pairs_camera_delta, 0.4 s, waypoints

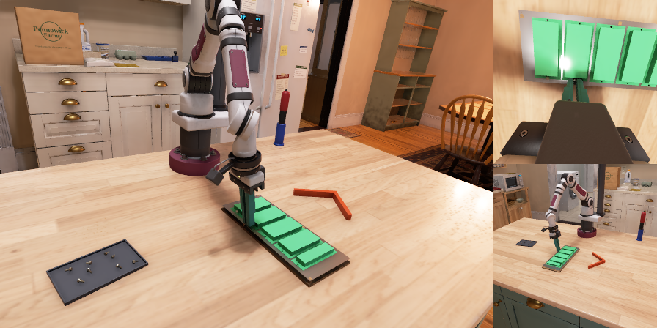R 5 130 716, 5 87 49, 58 37 -72, 6. Camera 431, 9 -92 -39

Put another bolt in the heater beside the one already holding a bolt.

position x=+0 y=+3 z=+1 grip=-6
